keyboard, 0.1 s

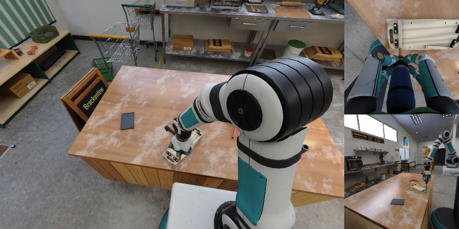R 51 747 351, 2 100 2, 100 -2 -9, 28, tips 0 -26 146, 21 -8 145, 13 15 146, -12 17 146, -23 -7 145. Base. Camera 900, 0 78 62, 100 0 0

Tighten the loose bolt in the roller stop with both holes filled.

> w1 x15 thumb 0 0 1
